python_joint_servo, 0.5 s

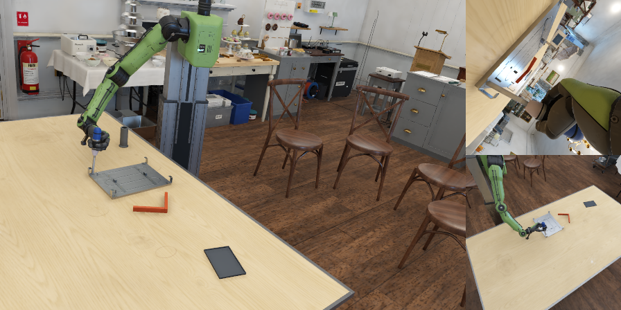R joints -14 42 44 64 -52, 392 -539 897, 91 -42 3, 42 91 -4, 12, tips 15 33 123, 23 61 124, 5 59 124, -10 44 55. Torso joints 821. Base. Camera 2065 -723 1657, -82 41 -40, 38 91 15
arm.servo_j([-0.237, 0.741, 0.765, 1.118, -0.900])
arm.gripper.move(0.012)
arm.move_thumb(0.015, 0.033, 0.123)
arm.move_index(0.023, 0.061, 0.124)
arm.move_middle(0.005, 0.059, 0.124)
arm.move_ring(-0.010, 0.044, 0.055)
torso.move(0.821)
base.move(0.000, 0.000, 0.000)

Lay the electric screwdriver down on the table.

arm.servo_j([-0.242, 0.737, 0.768, 1.097, -0.889])
arm.gripper.move(0.000)
arm.move_thumb(0.021, 0.067, 0.106)
arm.move_index(0.020, 0.045, 0.117)
arm.move_middle(0.005, 0.050, 0.119)
arm.move_ring(-0.010, 0.043, 0.056)
